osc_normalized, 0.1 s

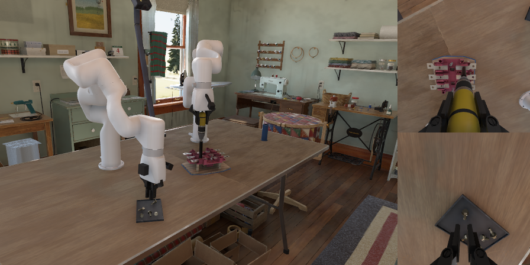R 511 -422 820, 1 -8 -100, 99 11 0, 12. L 414 -43 1028, 1 0 -100, -38 -93 0, 35. Camera 1310 -1024 1345, -66 70 -28, 72 69 3

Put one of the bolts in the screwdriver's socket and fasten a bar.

[0.000, 0.000, 0.000, 0.000, 0.000, 0.000, 0.73, 0.005, -0.001, -0.006, 0.000, 0.000, 0.000, 0.55]
